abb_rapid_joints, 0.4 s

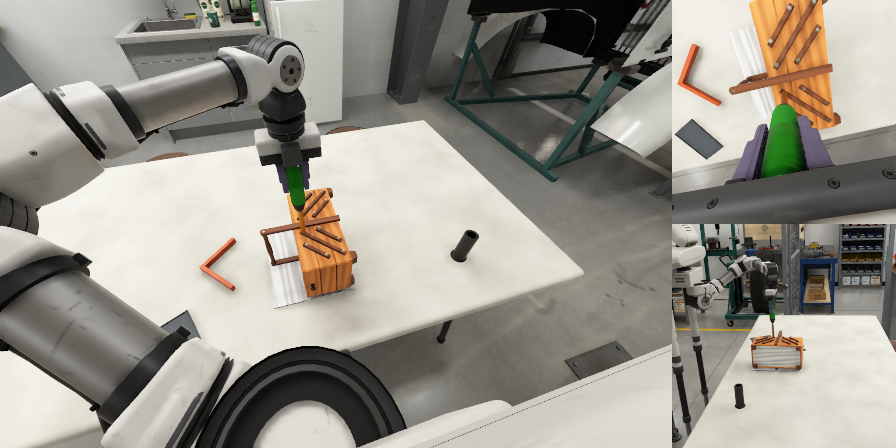R joints -55 116 79 111 62 89 -58, 665 -53 320, 0 -1 -100, -2 -100 1, 33. Torso joints 641. Base. Head -16 49. Camera 243 -22 670, 63 -18 -75, -27 -96 0
MoveAbsJ [-54.8,116.2,79.1,111.2,61.7,89.3,-57.9], vmax, fine, tool0;
g_MoveTo 32.6;
Set_torso [641.1];
Set_base [0.0,0.0,0.0];
Set_head [-15.9,49.1];

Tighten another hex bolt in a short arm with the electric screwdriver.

MoveAbsJ [-53.4,112.7,74.9,110.0,63.4,95.5,-59.8], vmax, fine, tool0;
g_MoveTo 22.7;
Set_base [0.1,-0.2,0.0];
Set_head [-15.8,49.1];
